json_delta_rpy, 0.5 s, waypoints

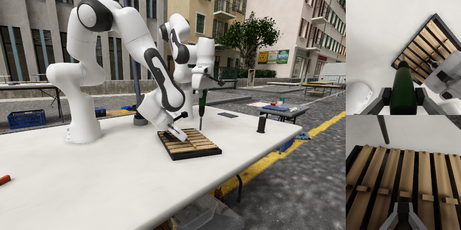R 417 6 40, 18 70 -69, 97 -24 1, 0. L 416 153 240, 1 0 -100, 31 -95 1, 38. Camera 1008 -523 355, -76 61 -25, 62 78 2

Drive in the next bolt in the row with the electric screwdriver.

{"right": {"position": {"x": -1.0, "y": -0.4, "z": -3.9}, "rotation": {"roll": -0.2, "pitch": 0.2, "yaw": 0.0}}, "left": {"position": {"x": -19.1, "y": 7.1, "z": 1.7}, "rotation": {"roll": 0.2, "pitch": 0.2, "yaw": 0.1}, "grip": 0.35}}
